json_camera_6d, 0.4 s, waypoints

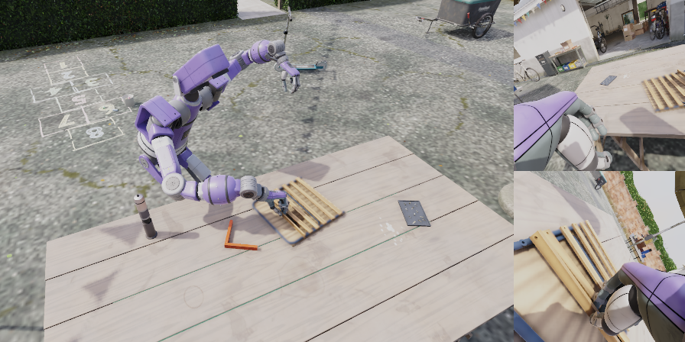R 105 178 1376, 34 86 38, 77 -48 42, 0, tips 16 41 123, 23 57 125, 7 56 125, -10 43 56. L 166 -418 1659, -5 89 44, -82 -29 50, 24, tips 15 -27 124, 24 -66 125, 7 -67 125, -10 -40 66. Base. Camera 1063, -1 -76 -64
{"right": {"position": [0.105, 0.178, 1.376], "rotation": [-0.545, -0.149, 0.825, 0.768, -0.485, 0.419], "gripper": 0.000, "thumb": [0.016, 0.041, 0.123], "index": [0.023, 0.057, 0.125], "middle": [0.007, 0.056, 0.125], "ring": [-0.010, 0.043, 0.056]}, "left": {"position": [0.166, -0.418, 1.659], "rotation": [-0.573, 0.341, -0.746, -0.819, -0.288, 0.497], "gripper": 0.024, "thumb": [0.015, -0.027, 0.124], "index": [0.024, -0.066, 0.125], "middle": [0.007, -0.067, 0.125], "ring": [-0.010, -0.040, 0.066]}, "base": [0.000, 0.000, 0.000]}

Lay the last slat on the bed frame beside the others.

{"right": {"position": [0.104, 0.178, 1.379], "rotation": [-0.532, -0.155, 0.833, 0.779, -0.476, 0.409], "gripper": 0.001, "thumb": [0.018, 0.054, 0.118], "index": [0.022, 0.049, 0.122], "middle": [0.006, 0.051, 0.122], "ring": [-0.010, 0.044, 0.056]}, "left": {"position": [0.166, -0.418, 1.659], "rotation": [-0.573, 0.341, -0.746, -0.819, -0.288, 0.497], "gripper": 0.024, "thumb": [0.015, -0.027, 0.124], "index": [0.024, -0.066, 0.125], "middle": [0.007, -0.067, 0.125], "ring": [-0.010, -0.040, 0.066]}, "base": [0.000, 0.000, 0.000]}
